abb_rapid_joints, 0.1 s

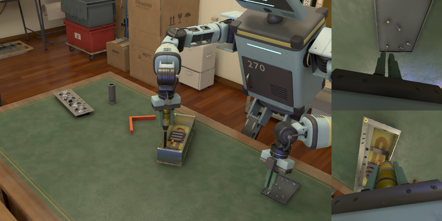R joints 117 18 -104 63 -81 78 -19, 623 -138 146, 1 2 -100, 89 -46 0, 32. L joints 77 54 -67 100 55 -76 38, 538 322 43, 27 3 -96, 12 99 7, 8. Torso joints 426. Base. Camera 1550 775 918, -62 -62 -48, -71 70 2
T_ROB_R: MoveAbsJ [117.1,18.3,-104.1,63.0,-81.0,78.3,-19.2], vmax, fine, tool0;
T_ROB_R: g_MoveTo 32.4;
T_ROB_L: MoveAbsJ [77.2,53.5,-66.7,100.4,55.0,-76.3,37.7], vmax, fine, tool0;
T_ROB_L: g_MoveTo 8.1;
Set_torso [425.7];
Set_base [0.0,0.0,0.0];

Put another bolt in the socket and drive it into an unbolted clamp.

T_ROB_R: MoveAbsJ [116.6,18.3,-104.2,62.9,-81.3,77.5,-19.3], vmax, fine, tool0;
T_ROB_R: g_MoveTo 0.4;
T_ROB_L: MoveAbsJ [77.3,53.4,-66.7,100.2,55.2,-76.4,37.6], vmax, fine, tool0;
T_ROB_L: g_MoveTo 18.1;
Set_base [0.0,-0.1,0.0];
